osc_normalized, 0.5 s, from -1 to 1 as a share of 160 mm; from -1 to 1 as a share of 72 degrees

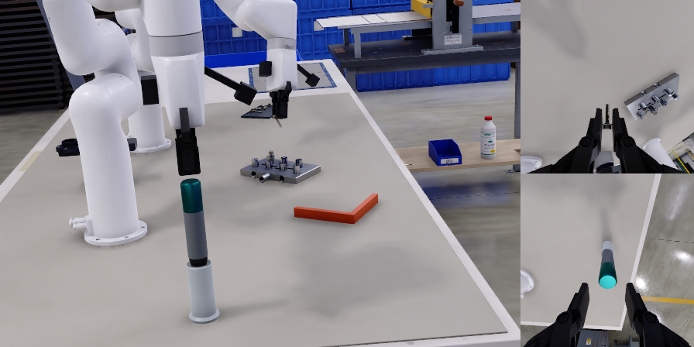R 252 -718 265, -1 0 -100, 9 -100 0, 50. L 427 189 112, -11 -34 -94, 38 -88 27, 13. Camera 347 -1870 588, 1 95 -30, 100 -3 -7

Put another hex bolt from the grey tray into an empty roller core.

[0.000, 0.000, 0.000, 0.000, 0.000, 0.000, -0.12, 0.053, -0.694, -0.021, 0.022, 0.235, 0.131, 1.00]
